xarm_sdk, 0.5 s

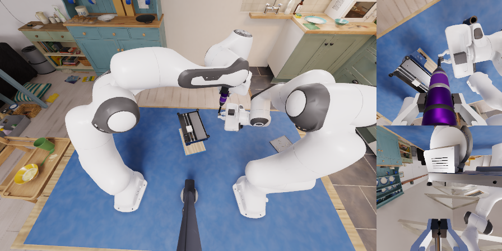R 446 -180 225, 17 98 -8, -99 17 1, 3. L 449 -170 410, 1 0 -100, -42 -91 0, 37. Camera -89 3 901, 55 2 -83, 4 -100 0
right.set_servo_cartesian([445.6, -179.6, 224.6, 174.1, 85.3, -105.6])
right.set_gripper_position(28)
left.set_servo_cartesian([449.0, -169.6, 409.8, -179.9, -0.5, -25.0])
left.set_gripper_position(391)

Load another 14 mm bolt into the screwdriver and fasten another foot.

right.set_servo_cartesian([445.5, -179.5, 224.7, 174.4, 85.3, -105.4])
right.set_gripper_position(64)
left.set_servo_cartesian([446.8, -168.5, 405.4, -179.8, -0.5, -25.1])
left.set_gripper_position(0)
